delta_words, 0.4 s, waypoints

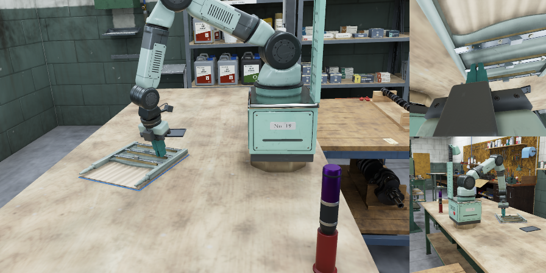R -178 480 1218, 12 96 24, -88 0 47, 5. Camera 1284, -2 33 94, 100 5 0

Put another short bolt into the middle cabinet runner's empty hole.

R down 3 open 1
